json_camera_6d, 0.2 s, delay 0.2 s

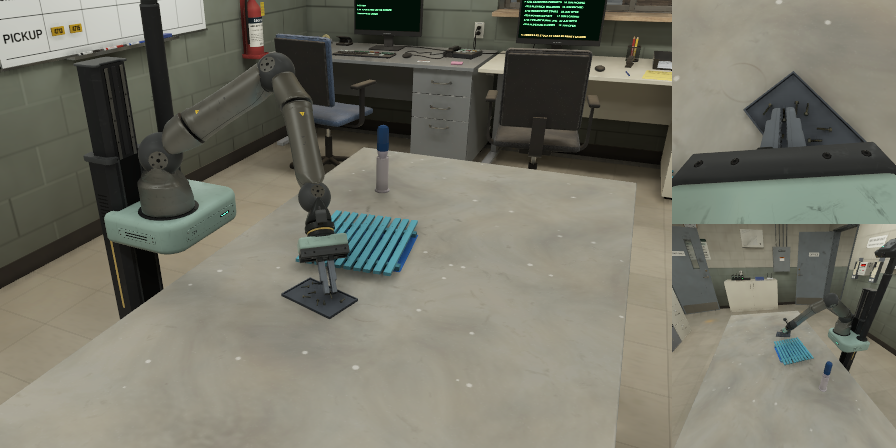R -14 145 1342, 17 93 -32, -98 11 -19, 6. Base. Camera 725, -2 -91 -42
{"arm": {"position": [-0.014, 0.145, 1.342], "rotation": [0.144, -0.343, -0.928, -0.976, 0.108, -0.191], "gripper": 0.006}, "base": [0.000, 0.000, 0.000]}

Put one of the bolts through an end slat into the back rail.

{"arm": {"position": [0.013, 0.100, 1.367], "rotation": [0.107, -0.147, -0.983, -0.990, 0.072, -0.119], "gripper": 0.000}, "base": [0.000, 0.000, 0.000]}
